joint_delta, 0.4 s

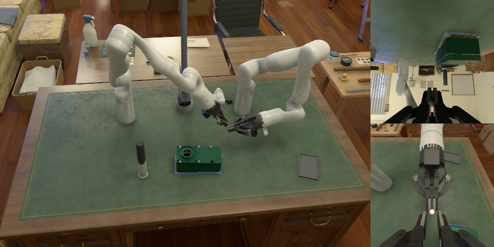R joints 11 35 -54 105 16 24 25, 346 143 215, 0 57 -82, 100 -1 0, 19. L joints -29 49 0 130 -61 74 -2, 346 188 161, 0 -96 -29, 100 0 0, 4. Camera 1457 -208 1349, -70 10 -71, 12 99 2

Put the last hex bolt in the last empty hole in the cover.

R537514532499512475485500 L500500500500500500500497
